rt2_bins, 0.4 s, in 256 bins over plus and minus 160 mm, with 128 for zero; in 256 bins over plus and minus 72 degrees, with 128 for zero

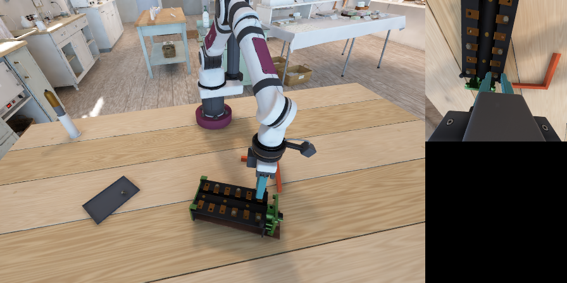R 487 38 99, 0 0 -100, -93 36 0, 22. Camera 762 -117 539, -74 10 -66, 17 98 -4

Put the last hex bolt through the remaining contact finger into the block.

0 126 103 149 130 128 167 186
